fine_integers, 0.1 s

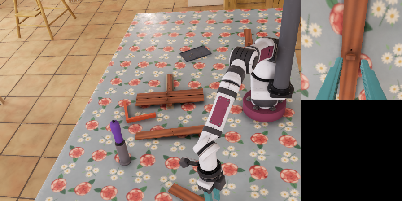R 169 500 48, -7 3 -100, -41 -91 0, 32. Camera 111 1071 959, 26 -73 -64, -97 -22 -14
16905,50020,4816,-30581,6501,1111,3155

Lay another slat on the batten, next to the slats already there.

16960,50113,4714,-30582,6500,1108,3155
